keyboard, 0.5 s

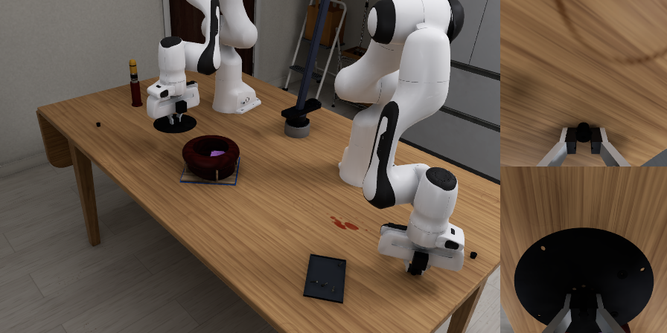R -246 733 1472, -1 100 -1, 72 1 69, 7. L 447 840 865, 0 100 0, 95 0 -32, 15. Camera 859, 1 53 85, 100 -3 0

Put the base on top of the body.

R> d78 r19 s70 e33 x7 L> x5
